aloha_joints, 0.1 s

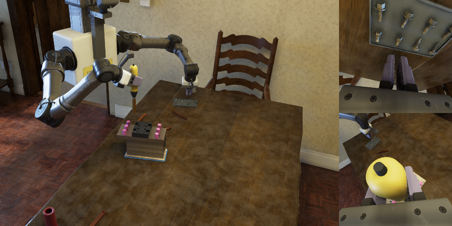R joints 69 40 -33 97 -72 80 -27, 553 -174 404, 16 87 -47, 98 -18 0, 35. L joints 51 74 -64 112 73 -96 167, 400 448 60, -15 17 -97, -77 -64 1, 9. Torso joints 491. Base. Camera 1512 -1136 1046, -54 67 -51, 77 64 4
[0.883, 1.292, -1.112, 1.960, 1.278, -1.668, 2.909, 0.09, 1.209, 0.705, -0.575, 1.686, -1.252, 1.388, -0.472, 0.37, 0.491, 0.000, 0.000, 0.000]

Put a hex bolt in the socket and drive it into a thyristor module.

[0.871, 1.286, -1.117, 1.954, 1.269, -1.656, 2.919, 0.10, 1.211, 0.705, -0.575, 1.685, -1.251, 1.389, -0.472, 0.21, 0.491, 0.000, 0.000, 0.000]
